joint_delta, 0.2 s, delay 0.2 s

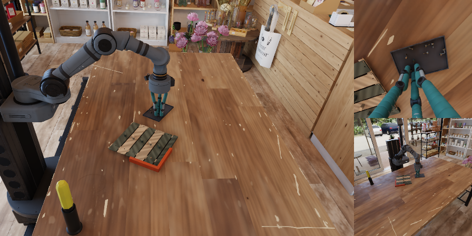R joints 24 -31 44 73 -21 75 -8, 648 -6 18, 0 0 -100, 10 100 0, 15. Torso joints 584. Base. Camera 624 -1090 802, 9 80 -60, 100 -6 6

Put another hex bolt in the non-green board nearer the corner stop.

R502496500507503491505500 B500500500
